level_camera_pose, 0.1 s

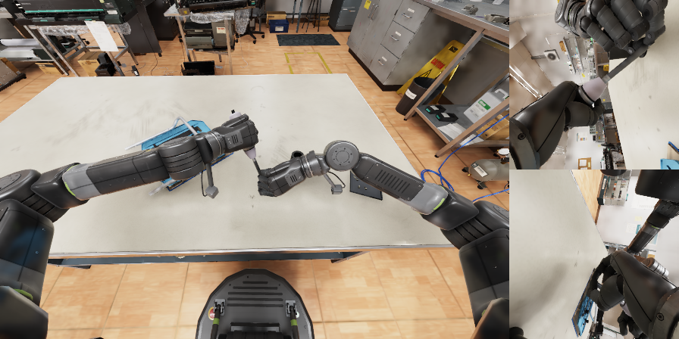R 20 432 273, -62 60 50, -63 0 -78, 0, tips 20 41 106, 19 52 108, 7 45 62, -10 43 56, -22 42 51. L -23 340 383, 8 49 87, -97 23 -5, 0, tips 36 -62 104, 20 -35 71, 5 -34 71, -9 -29 68, -21 -28 66. Base. Camera 1252, 0 81 59, 100 0 0
R505608318438560550437500422000t500500500i500500500m500500500r500500500l500500500 L494585346508549587403523495000t500500500i500500500m500500500r500500500l500500500 B500500500

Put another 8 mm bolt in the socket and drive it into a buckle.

R505607319438560551437500422000t501520486i504480483 L495586345508548588403523496000t499497498i502490484m499489484r499487482l499487481
